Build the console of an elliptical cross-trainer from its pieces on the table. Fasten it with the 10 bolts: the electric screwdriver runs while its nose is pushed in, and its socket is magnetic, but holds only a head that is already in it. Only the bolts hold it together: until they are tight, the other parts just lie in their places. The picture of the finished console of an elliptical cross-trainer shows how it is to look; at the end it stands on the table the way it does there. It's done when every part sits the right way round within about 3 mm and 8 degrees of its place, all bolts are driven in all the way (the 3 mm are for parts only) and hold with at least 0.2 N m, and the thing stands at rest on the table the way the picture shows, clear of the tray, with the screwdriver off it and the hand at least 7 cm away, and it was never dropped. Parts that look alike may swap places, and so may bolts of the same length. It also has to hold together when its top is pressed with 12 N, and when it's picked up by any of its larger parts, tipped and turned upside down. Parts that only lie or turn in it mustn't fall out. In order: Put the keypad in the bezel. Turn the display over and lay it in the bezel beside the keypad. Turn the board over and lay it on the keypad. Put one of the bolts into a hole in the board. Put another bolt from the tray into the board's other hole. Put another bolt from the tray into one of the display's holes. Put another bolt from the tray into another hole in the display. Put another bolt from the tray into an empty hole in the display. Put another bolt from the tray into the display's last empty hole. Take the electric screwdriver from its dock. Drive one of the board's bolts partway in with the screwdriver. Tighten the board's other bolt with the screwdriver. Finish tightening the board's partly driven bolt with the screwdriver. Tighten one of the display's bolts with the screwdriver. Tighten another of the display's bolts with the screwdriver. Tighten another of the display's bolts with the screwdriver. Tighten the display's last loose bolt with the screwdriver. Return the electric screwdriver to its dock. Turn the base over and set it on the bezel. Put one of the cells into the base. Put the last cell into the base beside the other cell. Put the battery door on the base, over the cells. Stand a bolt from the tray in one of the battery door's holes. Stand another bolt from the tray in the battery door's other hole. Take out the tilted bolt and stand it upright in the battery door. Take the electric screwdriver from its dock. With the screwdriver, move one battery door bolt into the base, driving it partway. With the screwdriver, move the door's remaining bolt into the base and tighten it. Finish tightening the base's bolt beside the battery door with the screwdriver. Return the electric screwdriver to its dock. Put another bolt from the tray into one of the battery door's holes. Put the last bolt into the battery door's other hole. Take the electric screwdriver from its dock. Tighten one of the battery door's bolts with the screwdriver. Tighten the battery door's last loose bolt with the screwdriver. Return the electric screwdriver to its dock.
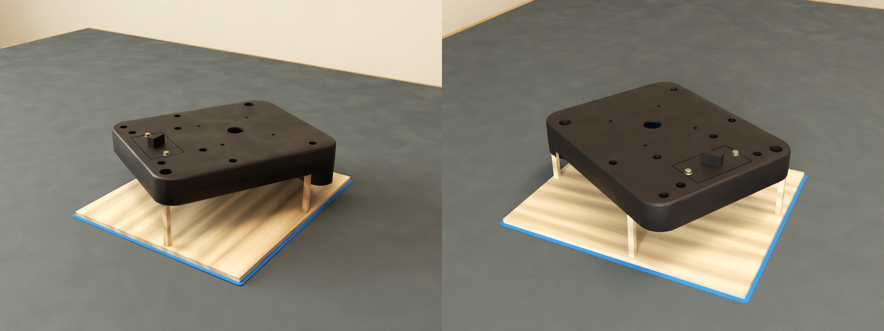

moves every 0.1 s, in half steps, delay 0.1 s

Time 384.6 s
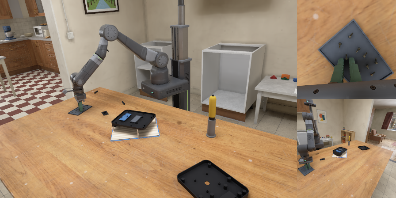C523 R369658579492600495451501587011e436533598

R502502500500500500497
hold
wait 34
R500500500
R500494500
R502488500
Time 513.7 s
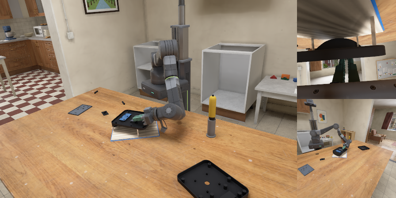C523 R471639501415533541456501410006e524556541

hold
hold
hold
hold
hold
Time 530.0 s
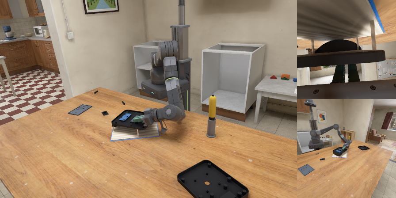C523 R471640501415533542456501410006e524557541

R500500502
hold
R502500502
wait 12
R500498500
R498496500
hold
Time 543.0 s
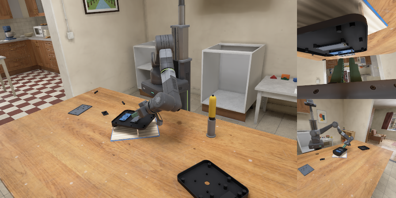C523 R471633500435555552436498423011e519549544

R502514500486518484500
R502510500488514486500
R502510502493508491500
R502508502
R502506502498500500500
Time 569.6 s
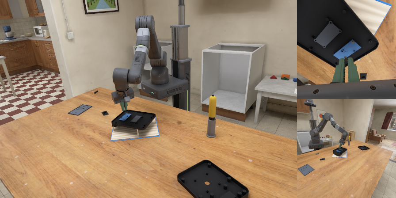C523 R455629514494594533409509459006e495523561

R422496563489510490500
R420502563487510492500
R418504562487510492500
R417506564487510494500
R419508566486510496500
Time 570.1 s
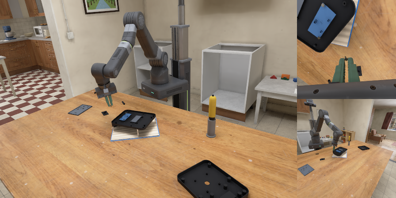C523 R432629530506597522407513467006e479517573

R421504567484512496500
R419502566484512496500
R420504563484510498500
R422506559486510500500
R422510561486512500500
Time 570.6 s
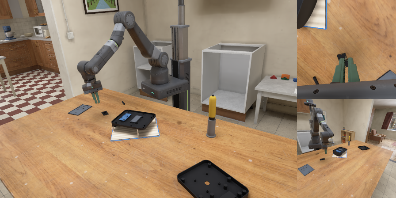C523 R409631548511599506404513475006e464516585

R422514563486512500500
R422514563486512502500
R422512561485512504500
R424514563487512504500
R426520563487512506500
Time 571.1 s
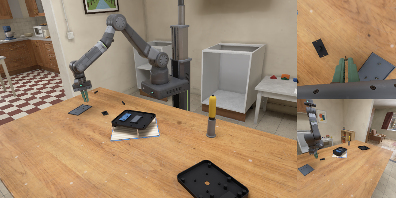C523 R387635565510599491402509485006e450518596

R424528561485514508500
R433538554487514508500
R445542542491510509500
R465538529495506505500
R486524514497504504500
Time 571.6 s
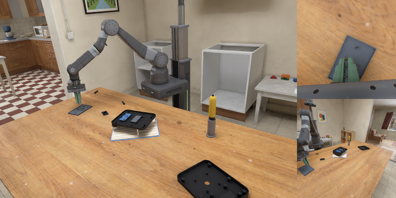C523 R368645579503598480400502495006e438526605

R497512504
R502504502
hold
hold
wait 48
R502506498498500500500
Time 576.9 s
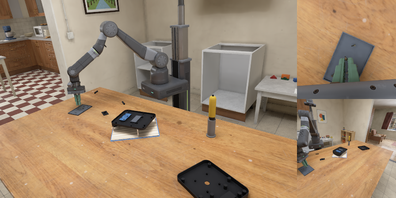C523 R367647580501598479400501496006e435528606

R504524499
R506536499
R506534499
R504526499
R502518500
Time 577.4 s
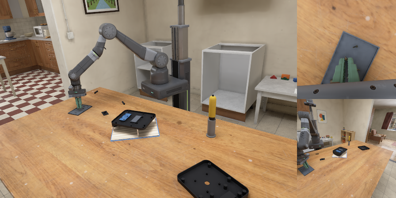C523 R368654580502598478400501496006e433531605

R500510500500500502514
R500502500500500500505
hold
hold
R502498502500502502495
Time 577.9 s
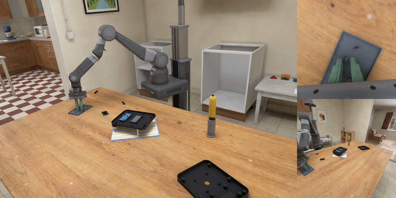C523 R368657580502598478400501496020e432533604

R502498500500500502495
R502498500500500500500
hold
hold
hold
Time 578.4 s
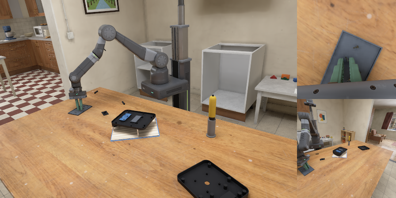C523 R368657580501598478400501497012e432533604

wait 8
R502494500
R502472500
R500448500
R502426500
R502416500
R502424500
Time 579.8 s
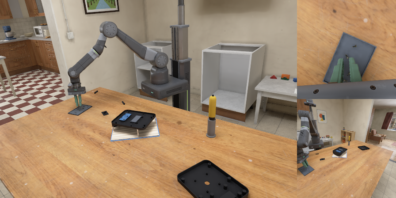C523 R368647580501598478400501497012e436527606

R502442500
R502460500
R502474500
R502486500
hold
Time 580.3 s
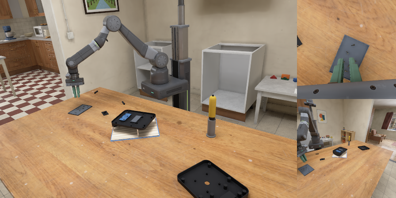C523 R368632580501598478400501497012e441520609

hold
hold
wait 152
R500492502
R500484502
R500478500500498500500
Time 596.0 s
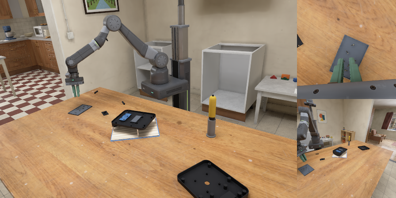C523 R368631580501598478400501497012e442519609

R500478500502494500500
R500490498504486503500
R503504496506476503500
R503528496508470503500
R503550496510468503500
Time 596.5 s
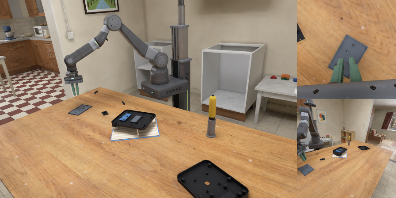C523 R368629580503598482402500483012e442519608

R502564498510468502500
R502568500508470501500
R502558502506474503500
R502540500506478503500
R504524499504484501500
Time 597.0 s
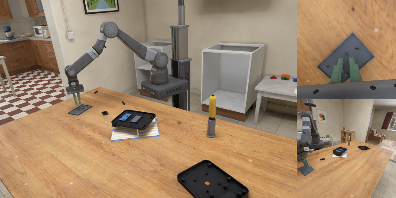C523 R368646579505599490410500456012e436529603

R504514499502492500500
R502508500
R502502500500498500500
hold
hold
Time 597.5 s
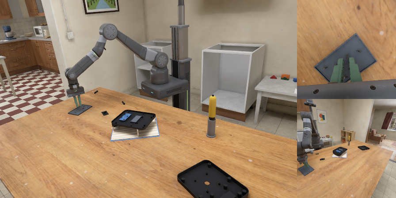C523 R368649579505600492413501450012e435531601

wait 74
R502502502
R497516506
R494530511500502500500
R495534509
R497528508
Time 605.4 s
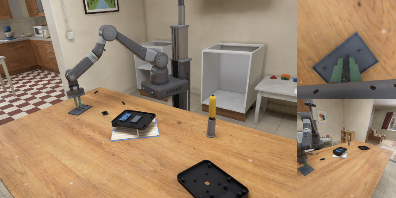C523 R367653580505600492413501451012e433534601

R499520504
R500512502
R500506500
hold
hold
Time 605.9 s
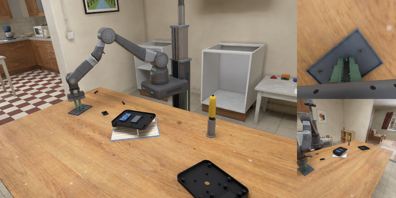C523 R366658581505600492413501451012e431537601

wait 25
R500496500
R500498500
R500502502
hold
hold
hold
hold
hold
hold
hold
hold
hold
hold
hold
hold
hold
hold
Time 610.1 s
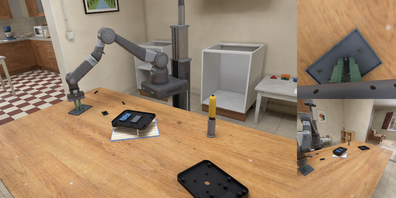C523 R366658581505600492413501451012e431537601

R502502500500500502497
hold
hold
hold
hold
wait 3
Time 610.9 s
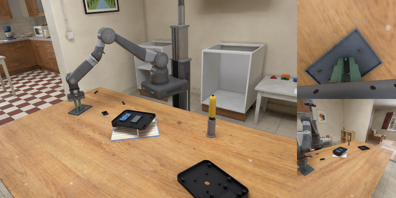C523 R366658581505600492413500451008e431537601

R502502500500500500497
hold
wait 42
R502496500
R502486502
R500478502502500500500
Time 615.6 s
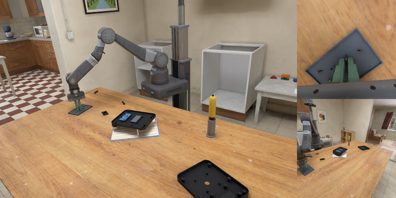C523 R366658581505600492413500451006e431537601

R500474500502498498500
R510468489509494497500
R528460478517490497500
R546454465521486495500
R558450454523486495500
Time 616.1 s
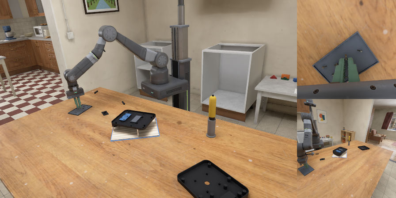C523 R368650579507600499415505447006e435533599

R563454447527486498500
R568466442528484500500
R574474441526484502500
R580480443524486504500
R579484447525486506500
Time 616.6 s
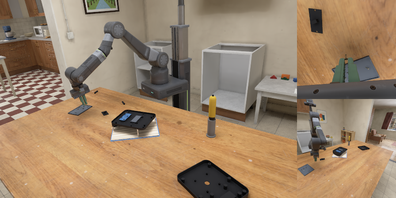C523 R386640564506597525424520439006e449528585

R576486451525486508500
R577486449524486512500
R579488447524486514500
R577488445522486516500
R573490444520484517500
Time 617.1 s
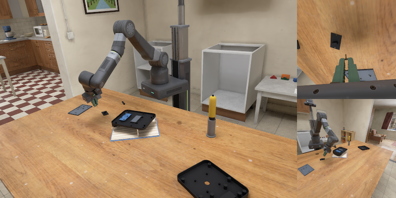C523 R408636549492588547430529435006e466527571

R571488444519484519500
R574486443519484521500
R576486443517484523500
R576486443514484524500
R577488445512484526500
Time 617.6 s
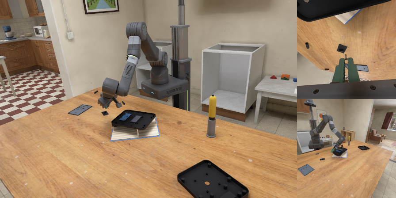C523 R429633533468574559435528430006e485531558

R579490447512482528500
R579490447510482528500
R577492445506482527500
R571496444502482527500
R567500446502482527500
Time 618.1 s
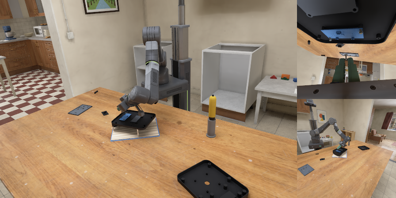C523 R451630517440555558441519421006e505538549

R562504453502482529500
R554510462498480528500
R545516469496482526500
R537524471497486520500
R525526480498490514500
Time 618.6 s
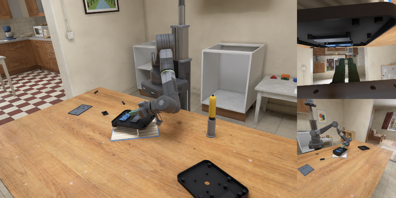C523 R467633504419537545453504412006e521549544

R511520492
R502510500
R500504502
hold
hold
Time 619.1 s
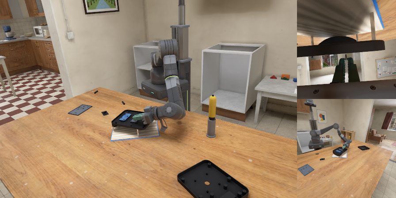C523 R471638501415532541456500410006e524555541

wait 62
R502500502
R502504502
R502510500
R502510500
R502506500
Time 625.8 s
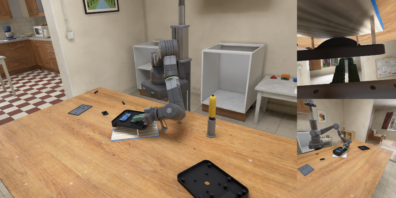C523 R471639501415532541456501410006e524556541

hold
hold
hold
hold
hold
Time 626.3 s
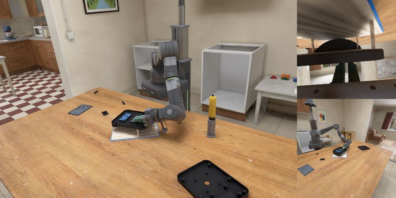C523 R471640500415532541456501410006e524557541

hold
hold
hold
hold
hold
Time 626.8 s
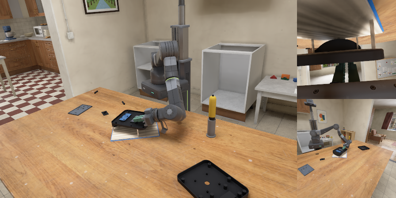C523 R471640500415532541456501410006e524557541

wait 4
R500502502
R498508502
hold
hold
R500504502
hold
hold
hold
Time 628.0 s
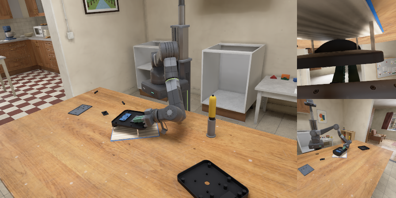C523 R471641500415531542456500410006e524558540

hold
hold
hold
hold
hold
hold
hold
hold
hold
hold
hold
R498500502
R497498504
R499500504
R499502504
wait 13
R500502502500500500511
hold
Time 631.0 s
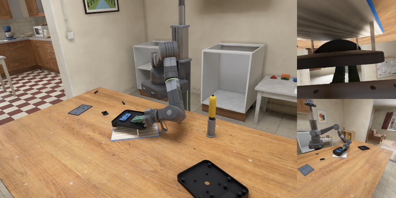C523 R471641500415532541456500410006e524558540

R500500502
hold
hold
hold
R500496502
hold
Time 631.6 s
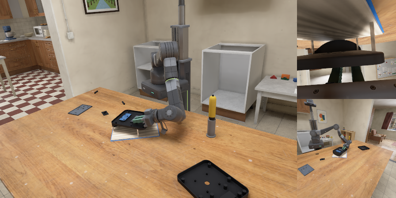C523 R471641500415532541456501410017e524558540

hold
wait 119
R499492504
R502482502
R502478502498502500500
R500478502494504499494
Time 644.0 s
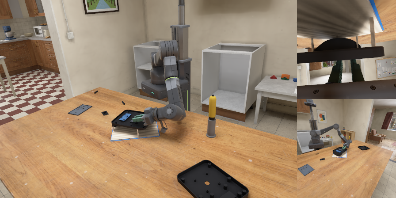C523 R471639500415532542456500410017e524557541

R489478508488512496500
R475476518481520495500
R461474528477524494504
R456476536476524496500
R454480537476526496500
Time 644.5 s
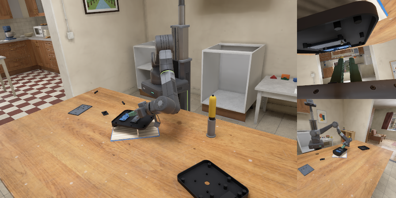C523 R464632505423542549442489419011e519549544

R454484537476528496500
R453488539476528498500
R453492543476526498500
R448496547478528499500
R442500548478528499500
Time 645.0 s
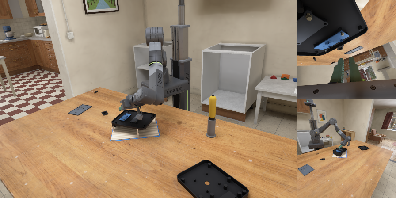C523 R451629515438556555423474441011e507538549

R442502548478528501500
R448504547478528501500
R451506541477528503500
R450508539477530503500
R451506539479530503500
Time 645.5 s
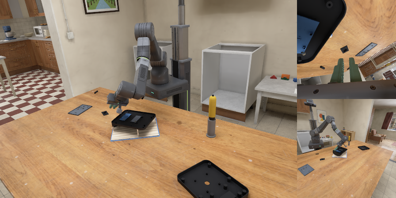C523 R436631527454568557411464471011e494532555

R453502541479530503500
R455502544479530503500
R455502544479528503500
R455502542481528503500
R457500542481530503500
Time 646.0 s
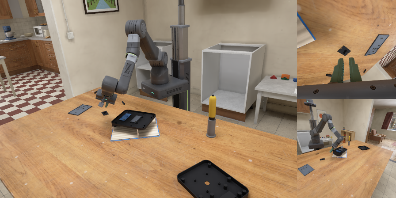C523 R422633538468578554409459505011e482528562

R455500540481530505500
R453502539481530505500
R454502537481532505500
R454500537483532505500
R452502537483530505500
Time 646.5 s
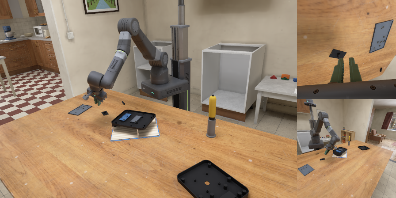C523 R409633549480586548418459540011e471525570

R451504539483530505500
R453502539483532505500
R457500540483532505500
R458502538483532505500
R458504538485532508500
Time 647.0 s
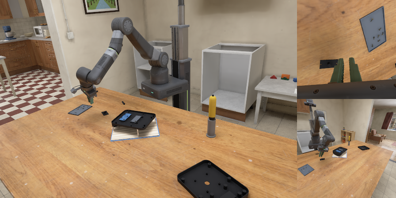C523 R396634559489592538437464569011e461523578

R460504538485532508500
R462502539485530506500
R458504538485530506500
R453506539485532506500
R451508539485532506500
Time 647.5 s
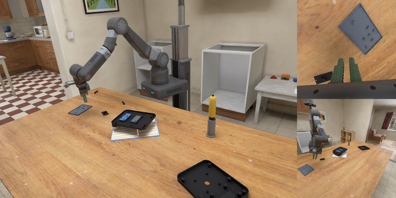C523 R384636569493596527463473589011e452523587

R451510539485532508500
R454514537485534508500
R460518534487534506500
R465520531487532506500
R469520528487532506500
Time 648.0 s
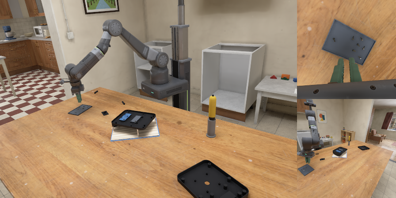C523 R371640579495599515495485599011e443526595

R472522524487532506500
R472522522487532508500
R477522521487528506500
R481520517489522504500
R486516514493516505500
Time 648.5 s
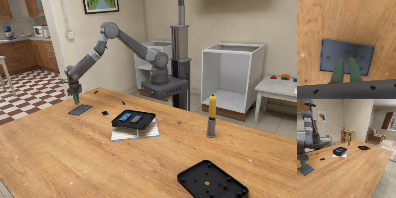C523 R363647585492600505524497597011e437529600

R490510511495510503500
R495504505498506502500
hold
hold
hold
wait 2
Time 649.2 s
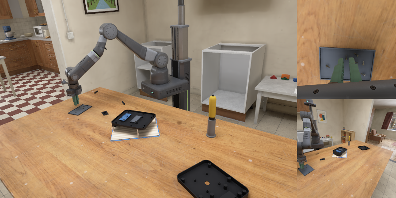C523 R361649587491600503531501595011e435531602

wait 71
R507510497
R515526494
R517532493498498498500
R515530494
R509524497500500500500
